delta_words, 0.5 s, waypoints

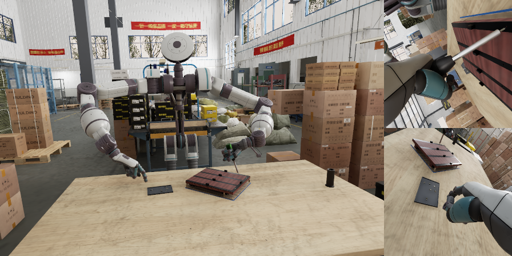R -355 531 1253, 0 100 0, 99 0 -12, 0, tips 44 95 117, 40 136 149, 8 50 80. L 180 444 1363, -64 22 -73, 73 -13 -68, 0, tips 47 -76 128, 30 -50 82, 8 -50 81. Base. Camera 630, -1 19 98, 100 3 0

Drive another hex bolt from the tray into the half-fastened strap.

R right 0 tipaway 0t500500500i501500499m500500500 L right 1 down 6 tipaway 0t499496498i501491490m500492492 B500500500
